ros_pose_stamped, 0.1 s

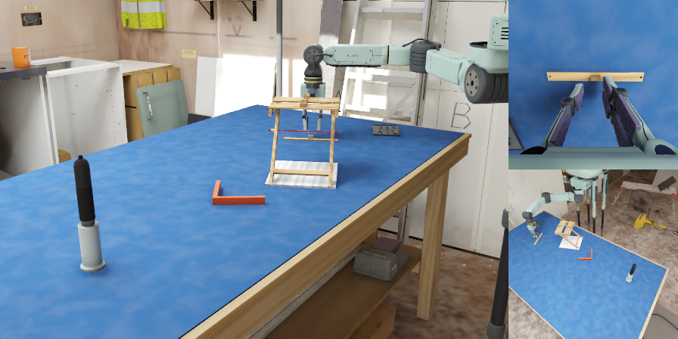R 834 -124 52, 0 0 -100, 90 43 0, 32. Base. Camera -122 1554 529, 56 -77 -32, -81 -58 -1
pose: {position: {x: 0.8338, y: -0.1244, z: 0.0518}, orientation: {x: -0.535, y: -0.845, z: 0.000, w: 0.001}}
gripper: {position: 0.0323}
base: {forward: 0.0000, left: 0.0000, turn_left: 0.000}

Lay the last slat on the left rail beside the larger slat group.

pose: {position: {x: 0.8354, y: -0.1232, z: 0.0498}, orientation: {x: -0.535, y: -0.845, z: 0.001, w: 0.001}}
base: {forward: 0.0001, left: 0.0001, turn_left: 0.000}
